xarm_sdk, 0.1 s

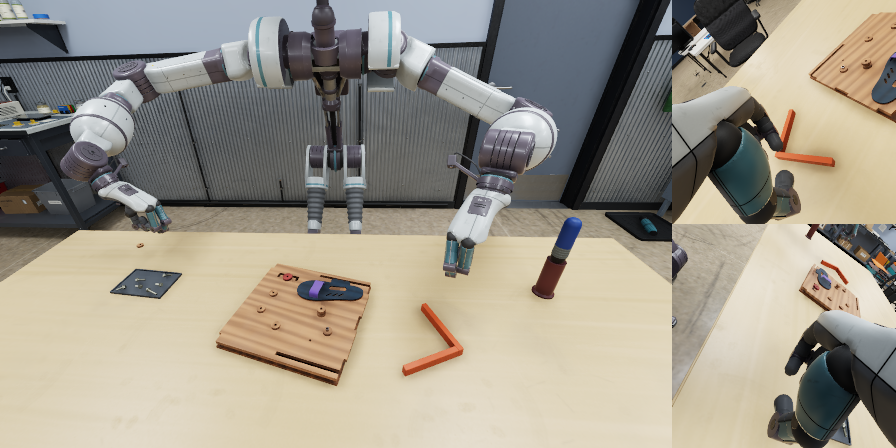R 522 -500 75, 0 0 -100, 22 98 0, 16, tips 24 33 134, 26 83 135, 9 54 93. L 722 331 134, -1 0 -100, -87 50 1, 16, tips 24 -33 133, 26 -84 135, 9 -54 93. Base. Camera 1233 127 550, -85 -9 -52, -8 100 -3
right.set_servo_cartesian([521.8, -500.5, 75.0, -179.9, 0.3, 167.6])
right.set_gripper_position(112)
right.move_thumb(23.9, 32.6, 133.6)
right.move_index(25.7, 83.3, 135.2)
right.move_middle(8.7, 54.0, 92.8)
left.set_servo_cartesian([721.9, 330.6, 134.0, 179.7, -0.1, -120.1])
left.set_gripper_position(112)
left.move_thumb(24.3, -32.8, 133.4)
left.move_index(25.8, -83.6, 135.1)
left.move_middle(8.8, -54.4, 92.5)
base.move(0.0, 0.0, 0.0)

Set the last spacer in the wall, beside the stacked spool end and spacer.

right.set_servo_cartesian([507.6, -547.5, 73.0, -179.8, -0.2, 166.6])
right.set_gripper_position(113)
right.move_thumb(24.0, 32.4, 133.7)
right.move_index(25.6, 83.2, 135.7)
right.move_middle(8.8, 54.0, 92.9)
left.set_servo_cartesian([721.9, 330.4, 133.6, 179.6, -0.1, -120.1])
left.move_thumb(24.6, -32.5, 133.4)
left.move_index(25.8, -83.2, 135.3)
left.move_middle(8.8, -54.4, 92.6)
base.move(-0.1, -0.1, 0.0)
